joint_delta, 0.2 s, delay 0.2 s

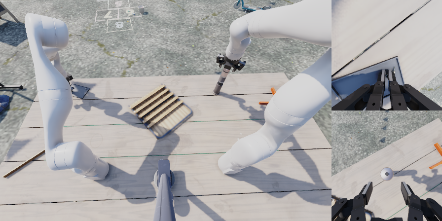R joints 19 10 16 112 17 38 134, 512 -362 253, 36 -21 -91, -51 -86 0, 63. L joints -5 54 36 86 -35 39 -92, 581 624 30, 10 20 -98, 58 78 22, 6. Camera -92 -3 811, 52 -2 -85, -4 -100 0

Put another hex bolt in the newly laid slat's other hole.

L501502502499499500495503
